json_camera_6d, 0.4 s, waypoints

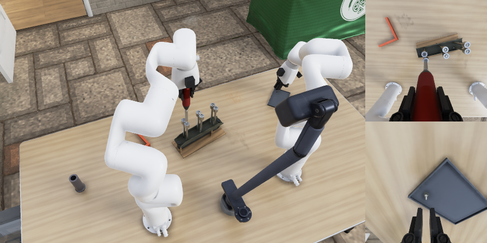R 553 -208 1647, -23 64 73, 26 76 -59, 11. L 14 -115 1149, 3 61 79, 94 -29 19, 34. Camera 1256, -2 -61 -80
{"right": {"position": [0.553, -0.208, 1.647], "rotation": [0.939, -0.049, 0.341, 0.255, 0.764, -0.592], "gripper": 0.011}, "left": {"position": [0.014, -0.115, 1.149], "rotation": [-0.349, -0.735, 0.581, 0.937, -0.294, 0.190], "gripper": 0.034}}

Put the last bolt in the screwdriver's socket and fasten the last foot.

{"right": {"position": [0.553, -0.196, 1.660], "rotation": [0.941, -0.044, 0.336, 0.247, 0.768, -0.591], "gripper": 0.009}, "left": {"position": [0.015, -0.111, 1.155], "rotation": [-0.349, -0.734, 0.582, 0.937, -0.294, 0.191], "gripper": 0.000}}
